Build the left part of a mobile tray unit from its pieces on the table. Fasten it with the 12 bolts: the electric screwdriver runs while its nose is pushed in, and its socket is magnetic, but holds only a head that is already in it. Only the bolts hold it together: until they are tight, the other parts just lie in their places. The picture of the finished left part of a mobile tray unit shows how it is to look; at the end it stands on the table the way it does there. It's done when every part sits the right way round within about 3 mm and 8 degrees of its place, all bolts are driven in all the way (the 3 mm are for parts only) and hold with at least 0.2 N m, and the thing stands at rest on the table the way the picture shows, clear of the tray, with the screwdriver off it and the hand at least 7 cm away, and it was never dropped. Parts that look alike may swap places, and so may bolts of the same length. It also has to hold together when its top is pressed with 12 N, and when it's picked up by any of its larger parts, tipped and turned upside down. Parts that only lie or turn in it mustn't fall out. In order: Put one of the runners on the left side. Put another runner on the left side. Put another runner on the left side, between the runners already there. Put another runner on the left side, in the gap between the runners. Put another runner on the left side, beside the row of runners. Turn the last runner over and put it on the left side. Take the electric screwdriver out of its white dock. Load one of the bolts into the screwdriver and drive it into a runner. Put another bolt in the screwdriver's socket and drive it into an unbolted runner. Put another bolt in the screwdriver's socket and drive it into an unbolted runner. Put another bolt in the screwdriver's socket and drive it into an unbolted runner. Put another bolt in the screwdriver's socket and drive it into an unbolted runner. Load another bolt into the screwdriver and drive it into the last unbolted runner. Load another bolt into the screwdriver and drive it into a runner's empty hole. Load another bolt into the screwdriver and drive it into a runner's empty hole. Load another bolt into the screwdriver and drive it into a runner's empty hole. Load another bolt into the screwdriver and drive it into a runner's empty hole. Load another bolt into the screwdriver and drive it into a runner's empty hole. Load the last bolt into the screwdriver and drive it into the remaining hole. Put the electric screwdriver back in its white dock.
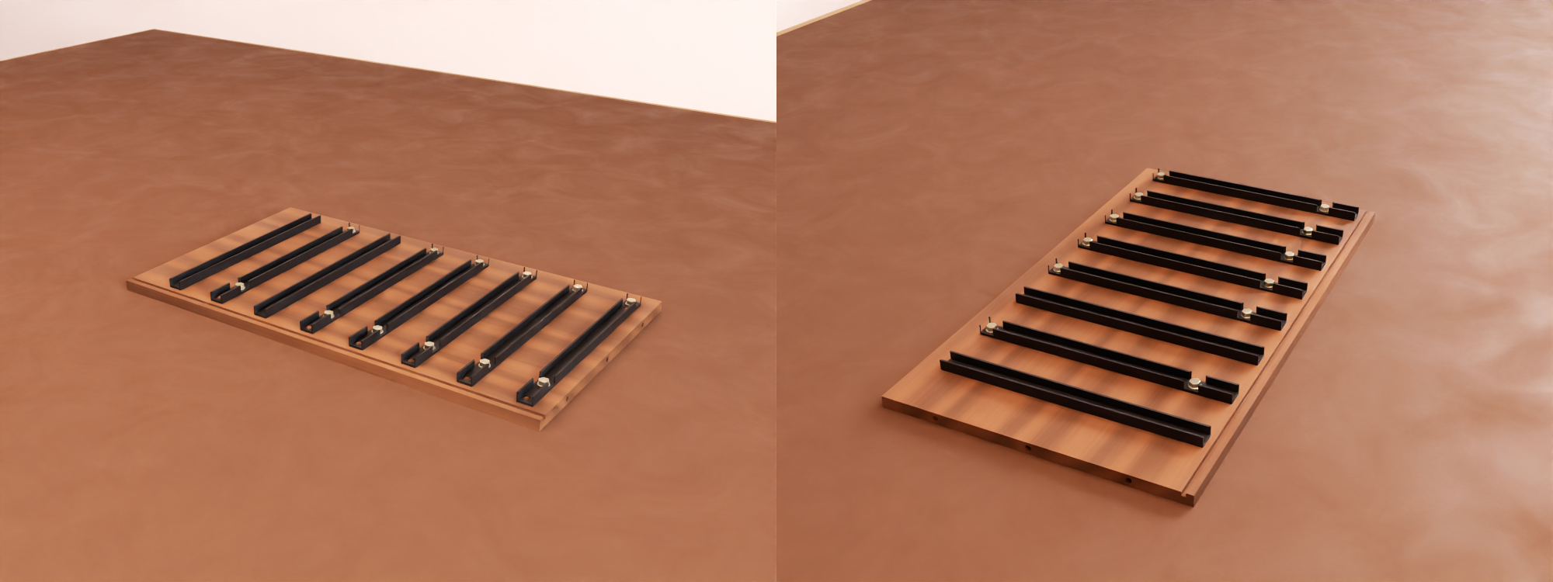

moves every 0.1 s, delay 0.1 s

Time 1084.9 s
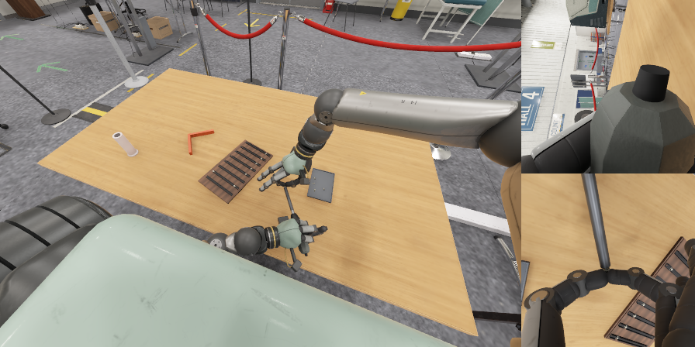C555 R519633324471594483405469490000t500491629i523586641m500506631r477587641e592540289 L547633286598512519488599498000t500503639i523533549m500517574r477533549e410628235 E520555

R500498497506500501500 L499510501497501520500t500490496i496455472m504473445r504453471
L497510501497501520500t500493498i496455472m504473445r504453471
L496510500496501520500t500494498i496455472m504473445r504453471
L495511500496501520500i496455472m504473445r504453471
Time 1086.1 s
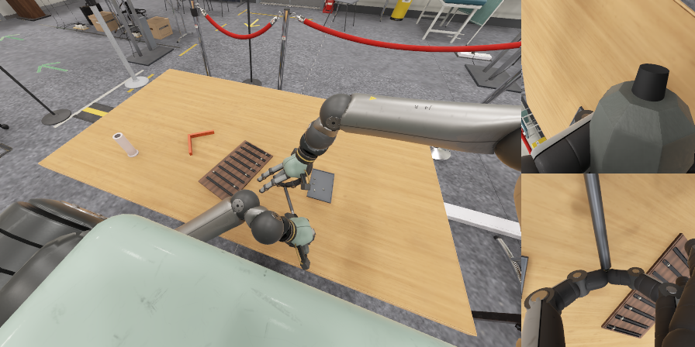C555 R519633323470595490406468488000t500491629i523586641m500506631r477587641e597541287 L541646285565575512426566487000t500504639i523533549m500518574r477533549e430633270 E520555

L497504500499502509500t500493498i496455472m504473445r504453471e518462588
R500500499 L495506503499501509500i496455472m504473445r504453471e516457578
R500499500 L495504503i496455472m504473445r504453471e511471547
R500499500 L496501502i496455472m504473445r504453471
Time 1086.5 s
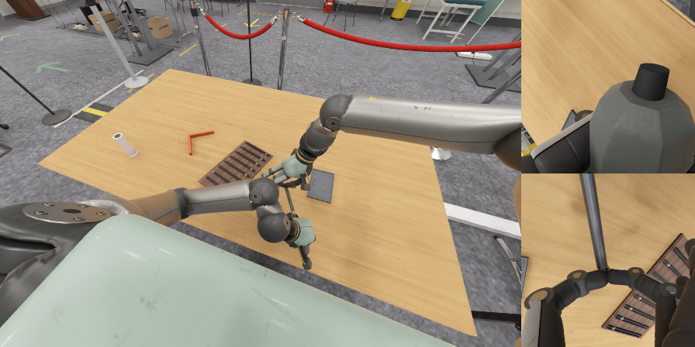C555 R519633323470595490406468488000t500491629i523586641m500506631r477587641e596541286 L540648285557581511420559487000t500504639i523533549m500518574r477533549e437621300 E520555

R499499503 L498499501499500502500i496455472m504473445r504453471
R499498506 Li496455472m504473445r504453471
R498499509 Li496455472m504473445r504453471
R498500509 Li496455472m504473445r504453471
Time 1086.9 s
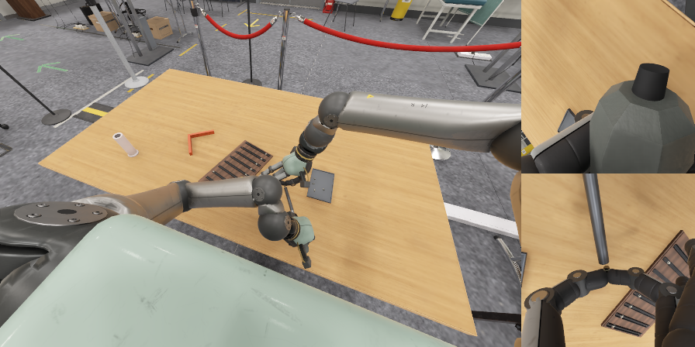C555 R519633326470595489406469488000t500491629i523586641m500506631r477587641e595541287 L539648285556582511419557486000t500504640i523533549m500518574r477533549e439617305 E520555

R499500504 Li496455472m504473445r504453471
Li496455472m504473445r504453471
Li496455472m504473445r504453471
R500499499 Li496455472m504473445r504453471
Li496455472m504473445r504453471
Li496455472m504473445r505453471
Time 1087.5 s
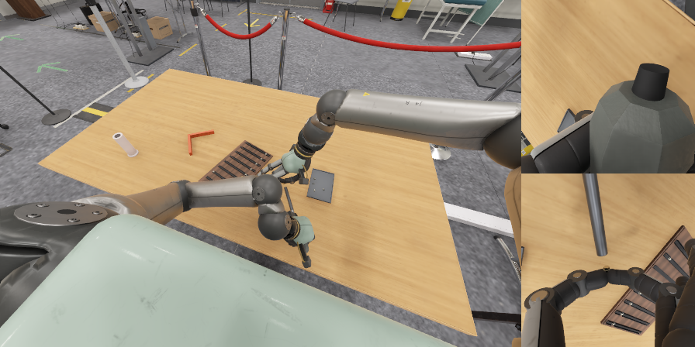C555 R519633328470595490406469488000t500491629i523586641m500506631r477587641e594541288 L539648285556582511419557486000t500504640i523533549m500518574r477533549e439617305 E520555

Li496455472m504473445r505453471
Li496455472m504473445r505453471
Li496455472m504473445r505453471
Li496455472m504473445r505453471
Li496455472m504473445r505453471
Li496455472m504473445r505453471
Li496455472m504473445r505453471
Li496455472m504473445r505453471
Li496455472m504473445r505453471
Li496455472m504473445r505453471
Li496455472m504473445r505453471
Li496455472m504473445r505453471
Li496455472m504473445r505453471
Li496455472m504473445r505453471
Li496455472m504473445r505453471
Li496455472m504473445r505453471
Li496455472m504473445r505453471
Li496455472m504473445r505453471
Li496455472m504473445r505453471
Li496455472m504473445r505453471
Li496455472m504473445r505453471
Li496455472m504473445r505453471
Li496455472m504473445r505453471
Li496455472m504473445r505453471
Li496455472m504473445r505453471
Li496455472m504473445r505453471
Li496455472m504473445r505453471
Li496455472m504473445r505453471
Li496455472m504473445r505453471
Li496455472m504473445r505453471
Li496455472m504473445r505453471
Li496455472m504473445r505453471
Li496455472m504473445r505453471
Li496455472m504473445r505453471
Li496455472m504473445r505453471
Li496455472m504473445r505453471
Li496455472m504473445r505453471
Li496455472m504473445r505453471
Li496455472m504473445r505453471
Li496455472m504473445r505453471
Li496455472m504473445r505453471
R500499498499500499500 Li496455472m504473445r505453471
R501498495495499497500 Li496455472m504473445r505453471
R502498493492498495500 Li496455472m504473445r505453471
R502498492491497494500 Li496455472m504473445r505453471
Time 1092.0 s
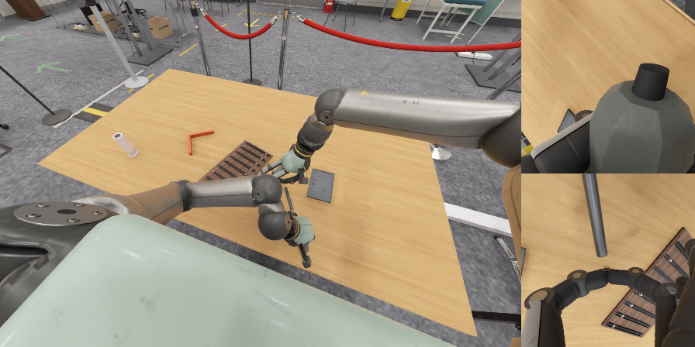C555 R519633327472595486405470488000t500491629i523586641m500506631r477587641e591540289 L539648285556582511419557486000t500504640i523533549m500518574r477533549e438617305 E520555

R501497492492498495500 Li496455472m504473445r505453471
R501498493 Li496455472m504473445r505453471
R501500495499499499500 Li496455472m504473445r505453471
R502501496 Li496455472m504473445r505453471
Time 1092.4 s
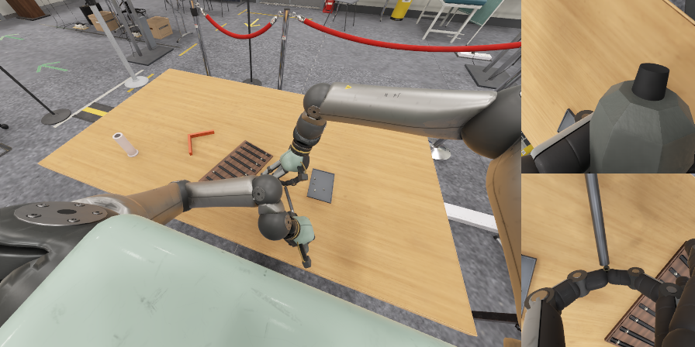C555 R520632324478595476404475488000t500491629i523586641m500506631r477587641e585538291 L540648285556582511419557486000t500504640i523533549m500518574r477533549e439617305 E520555

R501502496 L500499500i496455472m504473445r505453471
R500503496501500500500 Li496455472m504473445r505453471
R501502496502500501500 L500498500500501498500i496455472m504473445r505453471e487501498
R501501496505500501500 L503497500501501493500i496455472m504473445r505453471e467504490
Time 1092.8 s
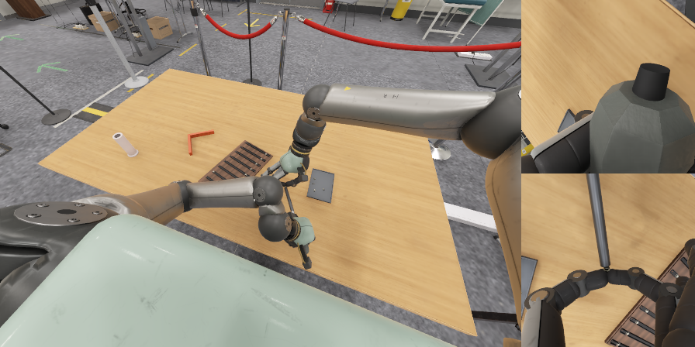C555 R520633324479595476404475487000t500491629i523586641m500506631r477587641e585539291 L540648285556582511419557486000t500504640i523533549m500518574r477533549e439617305 E520555

R501500496507500501500 L505495500501500489500i496455472m504473445r505453471
R500499497508500501500 L505492501501500486500i496455472m504473445r505453471e446514462
R500497497509500502500e514497493 L504490502502501485500i496455472m504473445r505453471e447515451
L504490502503501483500i496455472m504473445r505453471
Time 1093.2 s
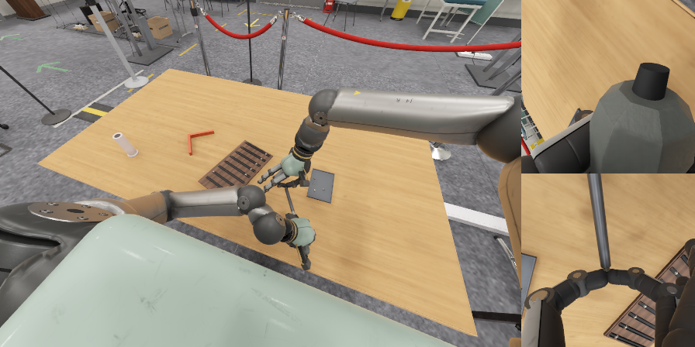C555 R520633323477596485404475485000t500491629i523586641m500506631r477587641e591539289 L542646285567573512428568488000t500504640i523533549m500518574r477533549e423621295 E520555

R500498497502500501500 L505490503503500481500i496455472m504473445r505453471
R500500498501500500500 L504490504504500480500i496455472m504473445r505453471
R501500498 L504489503504500480500i496455472m504473445r505453471
L504488502504500480500i496455472m504473445r505453471
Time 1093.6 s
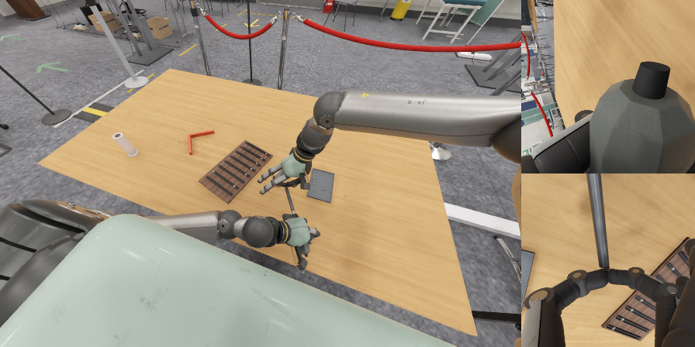C555 R520633324476597490405475484000t500491629i523586641m500506631r477587641e593538288 L545642286583554515447584492000t500504640i523533549m500518574r477533549e408623279 E520555

L503488502504500480500i496455472m504473445r505453471
L502488502504500480500i496455472m504473445r505453471
L501488501503501480500i496455472m504473445r505453471
L500488501503501481500i496455472m504473445r505453471
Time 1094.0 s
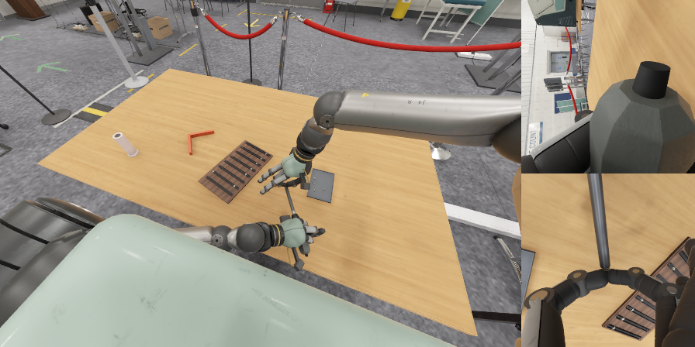C555 R520633324476597490405475484000t500491629i523586641m500506631r477587641e593538288 L547636286595527518473596497000t500504640i523533549m500518574r477533549e402623270 E520555

L499488501503500481500i496455472m504473445r505453471
L499491501503501486500i496455472m504473445r505453471
L499495501i496455472m505473445r505453471
R500500501 Li496455472m505473445r505453471
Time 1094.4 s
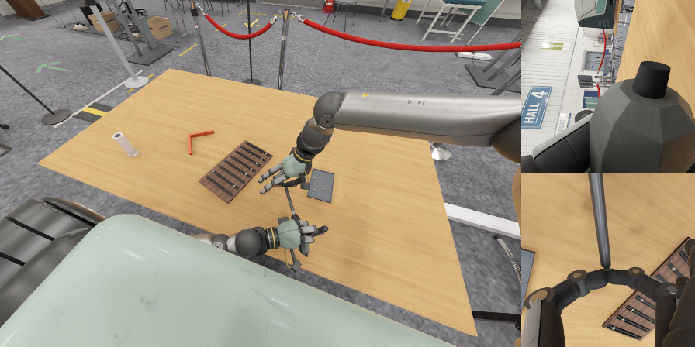C555 R520633324476597490405475484000t500491629i523586641m500506631r477587641e593538288 L547632286598501518498600501000t500504640i523533549m500518574r477533549e401623266 E520555

R499500505 Li496455472m505473445r505453471
R499499508 Li496455472m505473445r505453471
R498499510 Li496455472m505473445r505453471
R498499506 Li496455472m505473445r505453471
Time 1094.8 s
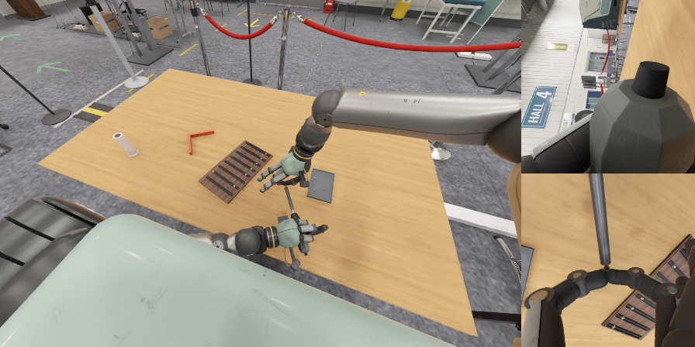C555 R520633326476597490405475484000t500491629i523586641m500506631r477587641e592538289 L547631287598500518500600501000t500504640i523533549m500518574r477533549e400623266 E520555

Li496455472m505473445r505453471
Li496455472m505473445r505453471
R501499499 Li496455472m505473445r505453471
Li496455472m505473445r505453471
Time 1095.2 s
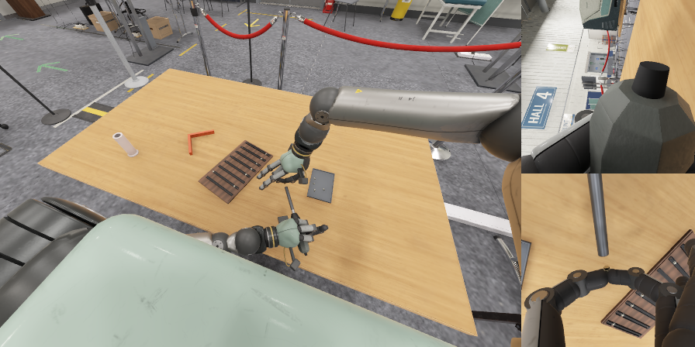C555 R519633328476597490405475484000t500491629i523586641m500506631r477587641e590538289 L547631287598500517500600501000t500504640i523533549m500518574r477533549e400622266 E520555

Li496455472m505473445r505453471
Li496455472m505473445r505453471
Li496455472m505473445r505453471
Li496455472m505473445r505453471
Li496455472m505473445r505453471
Li496455472m505473445r505453471
Li496455472m505473445r505453471
Li496455472m505473445r505453471
Li496455472m505473445r505453471
Li496455472m505473445r505453471
Li496455472m505473445r505453471
Li496455472m505473445r505453471
Li496455472m505473445r505453471
Li496455472m505473445r505453471
Li496455472m505473445r505453471
Li496455472m505473445r505453471
Li496455472m505473445r505453471
Li496455472m505473445r505453471
Li496455472m505473445r505453471
Li496455472m505473445r505453471
Li496455472m505473445r505453471
Li496455472m505473445r505453471
Li496455472m505473445r505453471
Li496455472m505473445r505453471
Li496455472m505473445r505453471
Li496455472m505473445r505453471
Li496455472m505473445r505453471
Li496455472m505473445r505453471
Li496455472m505473445r505453471
Li496455472m505473445r505453471
Li496455472m505473445r505453471
Li496455472m505473445r505453471
Li496455472m505473445r505453471
Li496455472m505473445r505453471
Li496455472m505473445r505453471
Li496455472m505473445r505453471
Li496455472m505473445r505453471
Li496455472m505473445r505453471
Li496455472m505473445r505453471
Li496455472m505473445r505453471
Li496455472m505473445r505453471
Li496455472m505473445r505453471
R500499499500500499500 Li496455472m505473445r505453471
R500499498499500496500 Li496455472m505473445r505453471
R501498496497499491500 Li496455472m505473445r505453471
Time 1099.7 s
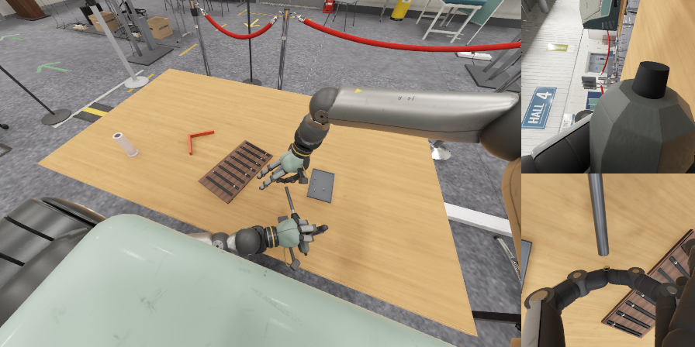C555 R520633328477597490404476484000t500491629i523586641m500506631r477587641e590538290 L547631287599500517500600501000t500504640i523533549m500518574r477533549e400622266 E520555

R501497494495499486500 Li496455472m505473445r505453471
R500497493495499485500 L499499499i496455472m505473445r505453471
R499498493496499487500e461484507 Li496455472m505473445r505453471
R501498494497499490500 Li496455472m505473445r505453471
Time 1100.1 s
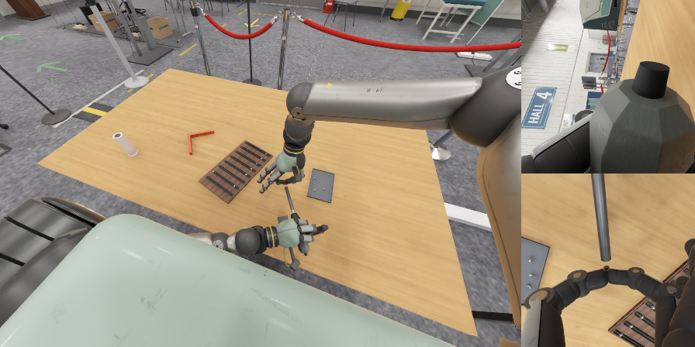C555 R520632326496598483402493483000t500491629i523586641m500506631r477587641e578534293 L547631287598500517500600501000t500504640i523533549m500518574r477533549e400622266 E520555

R502498495e483491501 Li496455472m505473445r505453471
R502501495 Li496455472m505473445r505453471
R501502496500500500500 Li496455472m505473445r505453471
R501503497 Li496455472m505473445r505453471
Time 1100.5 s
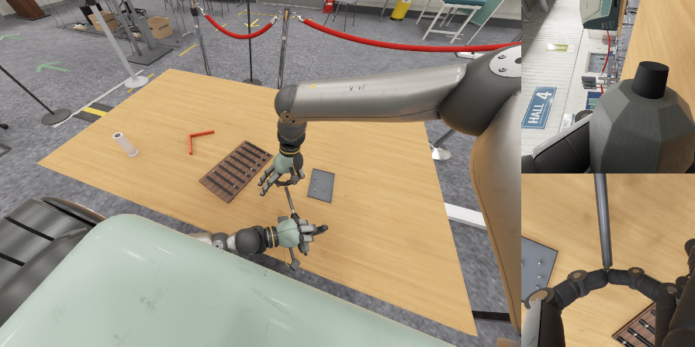C555 R521632324503598481401499483000t500491629i523586641m500506631r477587641e570529294 L547631287599500517500600501000t500504640i523533549m500518574r477533549e400622266 E520555

R500503497501500500500 Li496455472m505473445r505453471
R500502497503500500500 L500499500500500503500i496455472m505473445r505453471
R501501497505500500500 L501502500500500508500i496455472m505473445r505453471
R502500496507500501500 L501505499500500513500i496455472m505473445r505453471
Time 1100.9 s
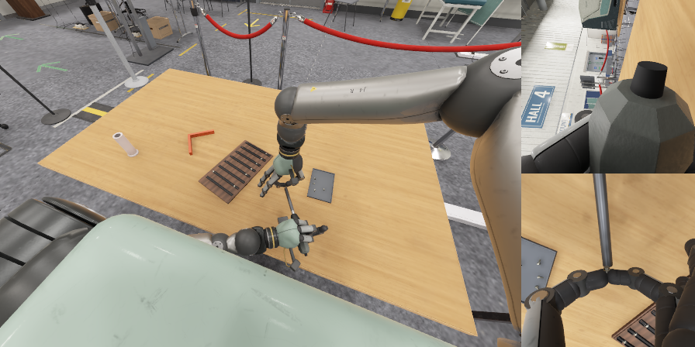C555 R521633324503599484401500483000t500491628i523586641m500506630r477587641e571530294 L547632287598502518498600499000t500504640i523533549m500518574r477533549e400622266 E520555

R502499496509500502500 L500507499499500517500i496455472m505473445r505453471
R501499496509500502500 L499508500499500520500i496455472m505473445r505453471
R501499497506500501500 L498509500499500521500i496455472m505473445r505453471
L497510500498501521500i496455472m505473445r505453471
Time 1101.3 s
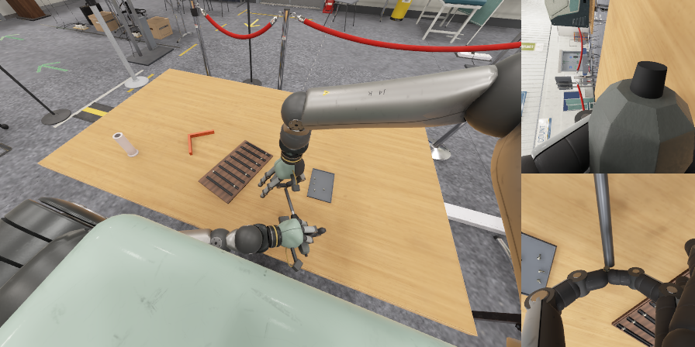C555 R521633324501600496401500483000t500491628i523586641m500506630r477587641e577528292 L546636286595525518475597496000t500504640i523533549m500518574r477533549e401622268 E520555

L497510500498501521500i496455472m505473445r505453471
L497510500498501521500i496455472m505473445r505453471
L496510498498501521500i496455472m505473445r505453471
L495509498498501521500i496455472m505473445r505453471
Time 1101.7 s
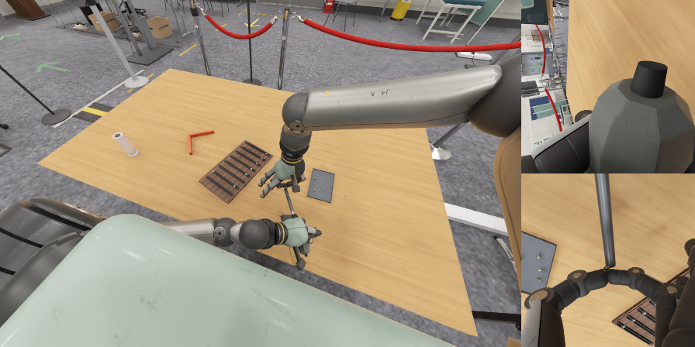C555 R521633324501600496401500483000t500491628i523586641m500506630r477587641e578528292 L545642286585551516450586491000t500504640i523533549m500518574r477533549e406623275 E520555

L495507497498501519500i496455472m505473445r505453471
L495506498499501517500i496455472m505473445r505453471e538495544
L495507498499501516500i496455472m505473445r505453471e546490550
L494508499499501517500i496455472m505473445r505453471e556486550
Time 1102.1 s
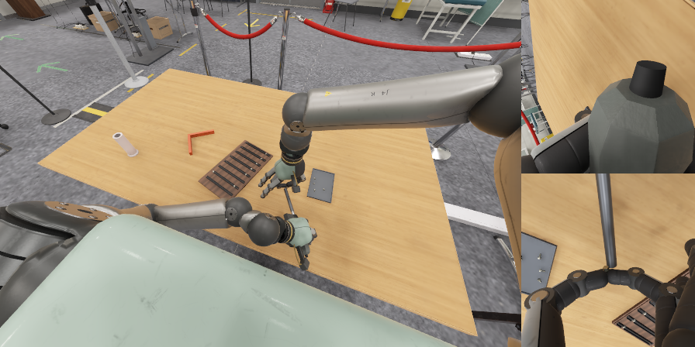C555 R521633323501600496401500483000t500491628i523586641m500506630r477587641e578528292 L542645285570570513431572488000t500504640i523533549m500518574r477533549e416623288 E520555

L494508500499501517500i496455472m505473445r505453471e561482547
L495506502500501513500i496455472m505473445r505453471e549483537
R499500499 L497504503i496455472m505473445r505453471
R498499502 Li496455472m505473445r505453471
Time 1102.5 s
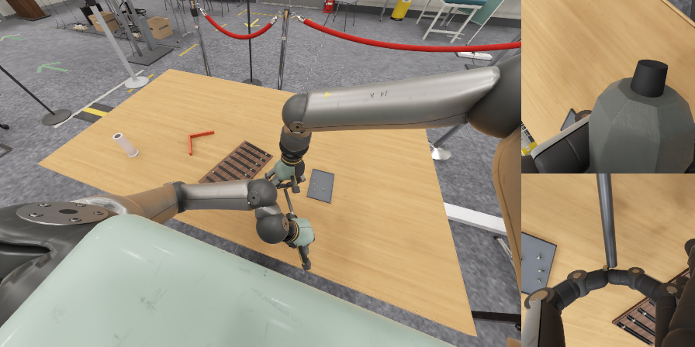C555 R521633323501600496401500483000t500491628i523586641m500506630r477587641e577528292 L540648285558581512421559487000t500504640i523533549m500518574r477533549e435617304 E520555

R498498506 L499500501501501503500i496455472m505473445r505453471
R499499509 Li496455472m505473445r505453471
R499499510 Li496455472m505473445r505453471
R499499507 Li496455472m505473445r505453471
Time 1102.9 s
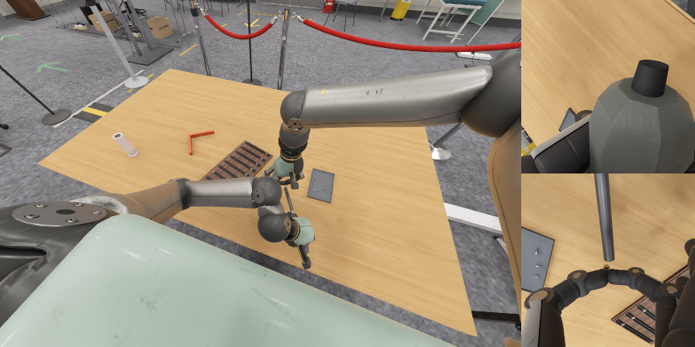C555 R520633327501600496401500483000t500491628i523586641m500506630r477587641e576529292 L540648285556582512419558487000t500504640i523533549m500518574r477533549e438616306 E520555

L500499499i496455472m505473445r505453471
Li496455472m505473445r505453471
Li496455472m505473445r505453471
Li496455472m505473445r505453471
Li496455472m505473445r505453471
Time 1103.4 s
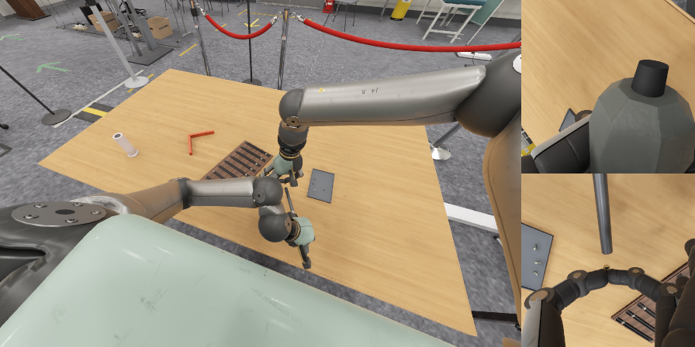C555 R520633328501600496401500483000t500491628i523586641m500506630r477587641e575529293 L540648285556582512419557488000t500504640i523533549m500518574r477533549e439616306 E520555

Li496455472m505473445r505453471
Li496455472m505473445r505453471
Li496455472m505473445r505453471
Li496455472m505473445r505453471
Li496455472m505473445r505453471
Li496455472m505473445r505453471
R500499499 Li496455472m505473445r505453471
Li496455472m505473445r505453471
Li496455472m505473445r505453471
Li496455472m505473445r505453471
Li496455472m505473445r505453471
Li496455472m505473445r505453471
Li496455472m505473445r505453471
Li496455472m505473445r505453471
Li496455472m505473445r505453471
Li496455472m505473445r505453471
Li496455472m505473445r505453471
Li496455472m505473445r505453471
Li496455472m505473445r505453471
Li496455472m505473445r505453471
Li496455472m505473445r505453471
Li496455472m505473445r505453471
Li496455472m505473445r505453471
Li496455472m505473445r505453471
Li496455472m505473445r505453471
Li496455472m505473445r505453471
Li496455472m505473445r505453471
Li496455472m505473445r505453471
Li496455472m505473445r505453471
Li496455472m505473445r505453471
Li496455472m505473445r505453471
Li496455472m505473445r505453471
Li496455472m505473445r505453471
Li496455472m505473445r505453471
Li496455472m505473445r505453471
Li496455472m505473445r505453471
Li496455472m505473445r505453471
Li496455472m505473445r505453471
Li496455472m505473445r505453471
R501499497498500500500 Li496455472m505473445r505453471
R501499494495500499500 Li496455472m505473445r505453471
R500498492492499499500 Li496455472m505473445r505453471
R499498491491499499500 Li496455472m505473445r505453471
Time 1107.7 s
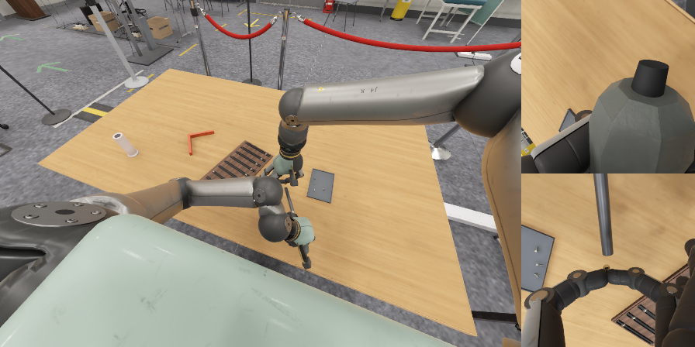C555 R520633327501600493401500483000t500491628i523586641m500506630r477587641e574529293 L540648285556582512419557488000t500504640i523533549m500518574r477533549e439616306 E520555

R500499492494500499500 Li496455472m505473445r505453471
R500499493 Li496455472m505473445r505453471
R501499495 Li496455472m505473445r505453471
Li496455472m505473445r505453471
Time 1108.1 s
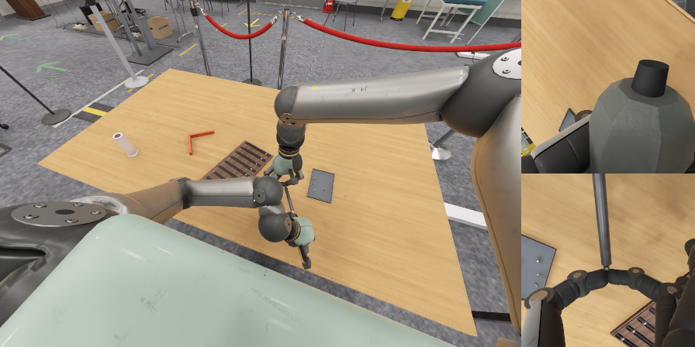C555 R520632324503599484402500482000t500491628i523586641m500506630r477587641e571530293 L540648285556582512419557488000t500504640i523533549m500518574r477533549e439616306 E520555

R501501497 Li496455472m505473445r505453471
R500501497501500500500 Li496455472m505473445r505453471
R501501497503500500500 L501498500500500497500i496455472m505473445r505453471e483501498
R501501497506500501500 L504496499501501492500i496455472m505473445r505453471e461505489
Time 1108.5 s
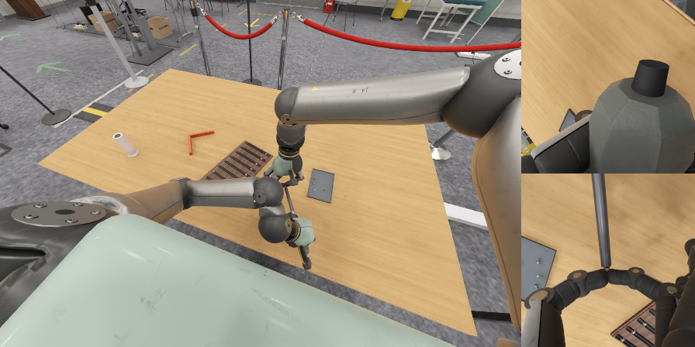C555 R520633323503599485402500482000t500491628i523586641m500506630r477587641e572530293 L540648285556582512419557488000t500504640i523533549m500518574r477533549e439616306 E520555

R501499497507500501500 L505494499501501488500i496455472m505473445r505453471e447510474
R500498497508499502500 L504491500502501486500i496455472m505473445r505453471e445513462
R500497497508500502500 L504491502503501485500i496455472m505473445r505453471e449512457
R501498498506500501500 L505490503503500483500i496455472m505473445r505453471
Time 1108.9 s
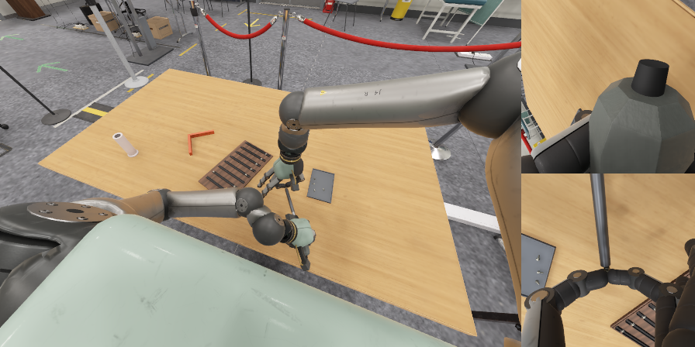C555 R520633323501600494402500482000t500491629i523586641m500506631r477587641e577529292 L542646285568573513428569489000t500504640i523533549m500518574r477533549e422620296 E520555

L505489503504499481500i496455472m505473445r505453471
L504490504504500481500i496455472m505473445r505453471
L503490504504500481500i496455472m505473445r505453471
L503489503504500480500i496455472m505473445r505453471
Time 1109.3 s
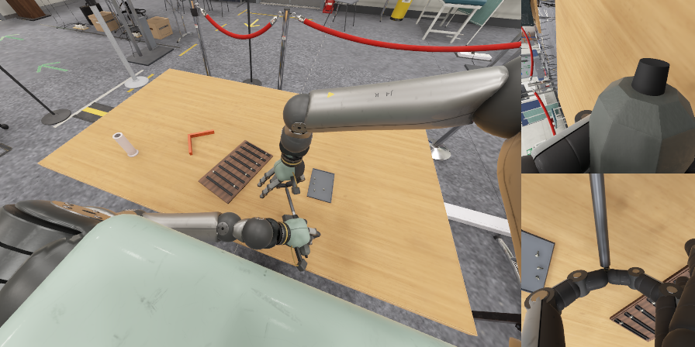C555 R520632323500600500402500482000t500491629i523586641m500506631r477587641e579528292 L545642286584553515448585493000t500504640i523533549m500518574r477533549e407621282 E520555

R501500496 L502488501504500480500i496455472m505473445r505453471
L501488501504500480500i496455472m505473445r505453471
L501488501504500481500i496455472m505473445r505453471
L500488501504501481500i496455472m505473445r505453471
